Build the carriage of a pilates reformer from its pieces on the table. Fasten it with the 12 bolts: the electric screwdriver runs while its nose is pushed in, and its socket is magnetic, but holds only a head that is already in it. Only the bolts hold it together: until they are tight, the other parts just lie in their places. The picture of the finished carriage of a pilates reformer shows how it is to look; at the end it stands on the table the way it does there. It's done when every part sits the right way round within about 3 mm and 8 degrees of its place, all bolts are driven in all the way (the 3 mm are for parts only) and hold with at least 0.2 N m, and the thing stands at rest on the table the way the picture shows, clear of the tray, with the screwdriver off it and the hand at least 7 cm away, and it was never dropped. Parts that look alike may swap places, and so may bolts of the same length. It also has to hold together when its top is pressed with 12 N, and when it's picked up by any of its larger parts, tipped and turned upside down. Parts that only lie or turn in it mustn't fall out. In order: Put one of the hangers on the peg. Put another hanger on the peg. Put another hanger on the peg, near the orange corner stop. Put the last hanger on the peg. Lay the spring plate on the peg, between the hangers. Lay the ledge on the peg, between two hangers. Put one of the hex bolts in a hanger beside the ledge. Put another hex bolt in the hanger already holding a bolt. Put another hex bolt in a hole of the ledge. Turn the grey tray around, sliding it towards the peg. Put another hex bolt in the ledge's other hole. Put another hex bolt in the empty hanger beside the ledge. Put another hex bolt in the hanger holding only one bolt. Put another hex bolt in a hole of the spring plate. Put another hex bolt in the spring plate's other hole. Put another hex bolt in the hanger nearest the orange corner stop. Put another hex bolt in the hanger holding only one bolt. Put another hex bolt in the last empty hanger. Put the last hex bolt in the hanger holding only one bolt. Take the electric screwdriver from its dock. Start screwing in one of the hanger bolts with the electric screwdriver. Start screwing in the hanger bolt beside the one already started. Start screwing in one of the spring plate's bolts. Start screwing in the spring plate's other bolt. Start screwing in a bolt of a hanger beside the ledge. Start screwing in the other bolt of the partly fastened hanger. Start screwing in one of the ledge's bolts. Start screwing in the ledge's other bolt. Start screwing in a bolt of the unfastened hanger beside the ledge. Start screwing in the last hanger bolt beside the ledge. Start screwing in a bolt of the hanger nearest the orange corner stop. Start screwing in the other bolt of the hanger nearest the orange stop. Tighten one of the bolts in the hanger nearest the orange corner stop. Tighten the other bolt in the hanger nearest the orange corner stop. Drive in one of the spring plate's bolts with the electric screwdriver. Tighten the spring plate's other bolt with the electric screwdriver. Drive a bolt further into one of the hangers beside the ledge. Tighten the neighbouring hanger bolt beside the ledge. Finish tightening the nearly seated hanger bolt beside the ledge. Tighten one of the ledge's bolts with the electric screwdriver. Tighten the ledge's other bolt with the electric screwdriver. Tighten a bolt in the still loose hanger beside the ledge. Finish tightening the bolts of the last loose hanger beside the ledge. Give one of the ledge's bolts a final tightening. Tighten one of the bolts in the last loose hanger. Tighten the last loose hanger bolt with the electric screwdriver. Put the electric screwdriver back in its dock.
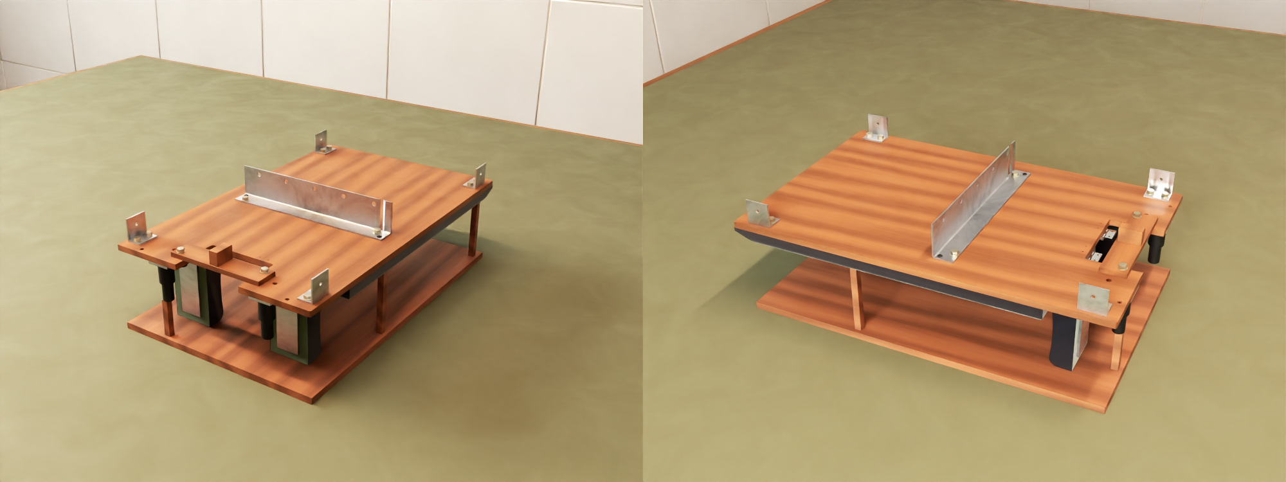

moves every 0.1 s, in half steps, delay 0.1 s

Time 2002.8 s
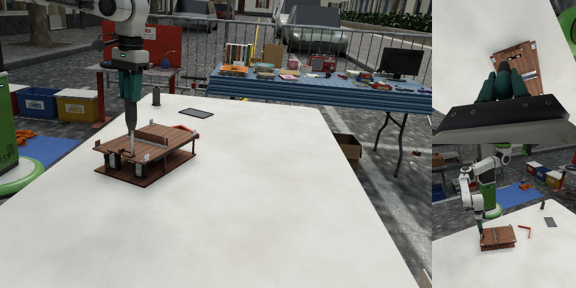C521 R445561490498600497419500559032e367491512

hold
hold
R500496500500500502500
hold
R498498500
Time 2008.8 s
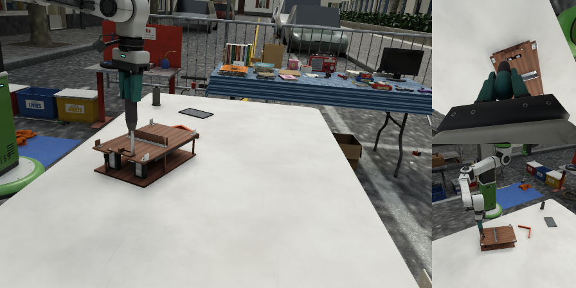C521 R445561490498600497419500559032e368491512

R498502500
R498494500
R498492500
hold
hold
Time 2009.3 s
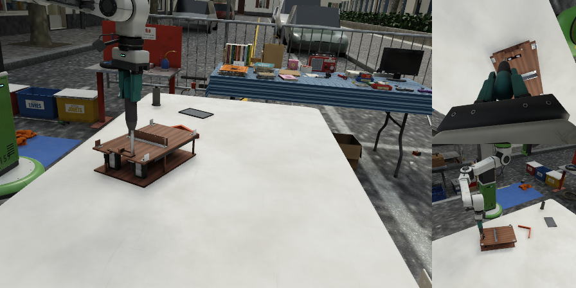C521 R445561490498600497419500559032e367491512

hold
hold
hold
hold
hold
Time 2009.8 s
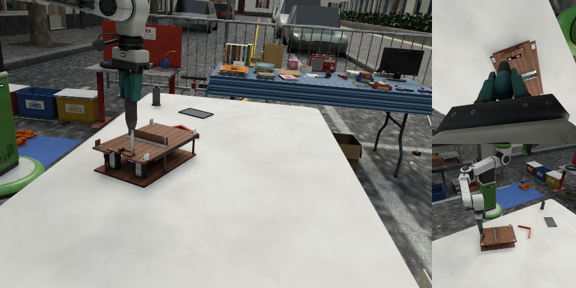C521 R445561490498600497419500559032e367490512

hold
hold
hold
hold
hold
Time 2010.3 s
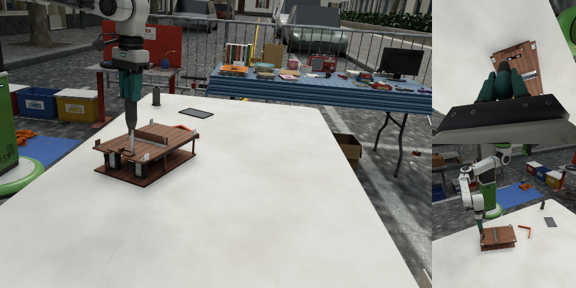C521 R445561490498600497419500559032e367490512

hold
R500494498
R500490498
R500486498
R500484500
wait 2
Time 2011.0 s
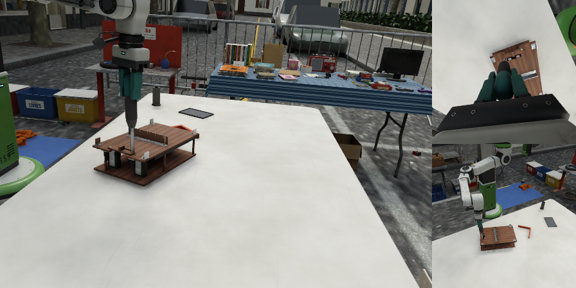C521 R445560490498600498419499559032e367490512

hold
hold
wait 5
R500498498
R500500498
R500502500
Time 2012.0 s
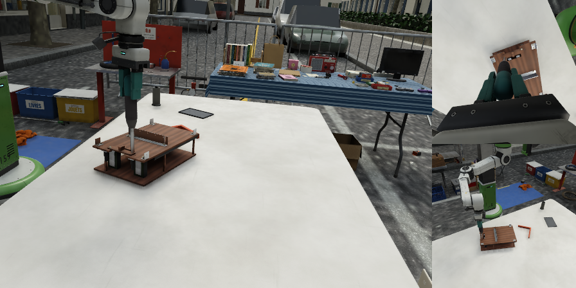C521 R445560490498600498419499559032e367490512

R500502502
R498504502
R500504500
hold
hold
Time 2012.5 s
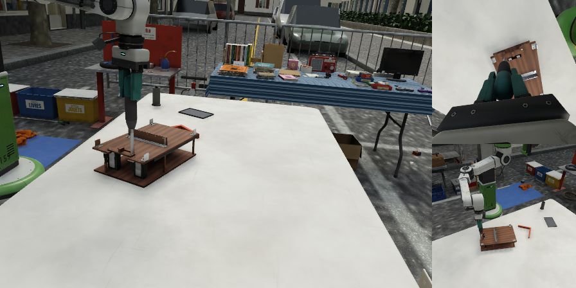C521 R445560490498600497419500559032e367490512

hold
hold
hold
hold
hold
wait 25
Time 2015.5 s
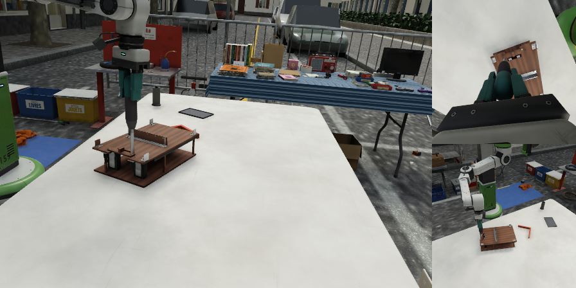C521 R445560490498600497419500559032e368490512

hold
hold
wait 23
R500502502
hold
R499502504
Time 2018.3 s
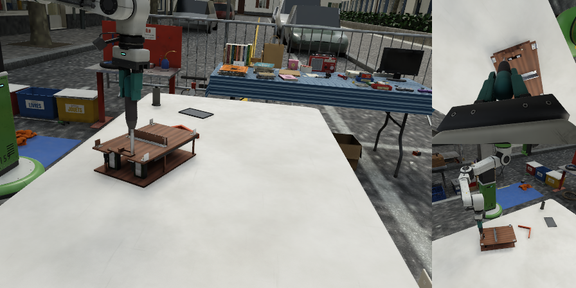C521 R445560490498600497419500559032e368490512

R500502502500500502500
R500502502
hold
R500502502500500500500
hold
hold
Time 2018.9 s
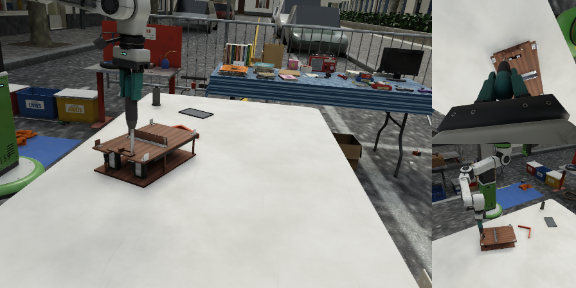C521 R446560490497600496419500559032e368490512

hold
R500498500
R500486500
R500480500
R500484500
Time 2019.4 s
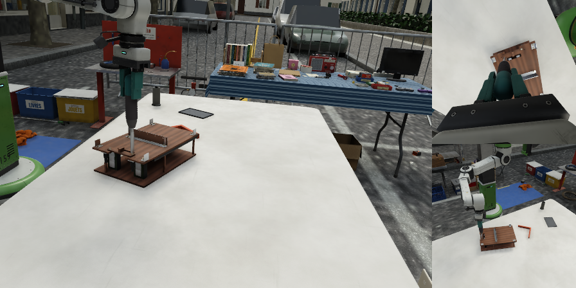C521 R446559490497600496419500559032e368489512

hold
hold
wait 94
R498492500e496506499
R500486500
R504480501
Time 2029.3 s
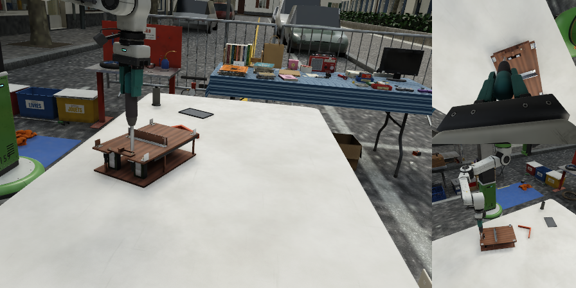C521 R446557490497600496419500559032e368489512

R511478498
R521486496
R532492493
R538496492
R540498491
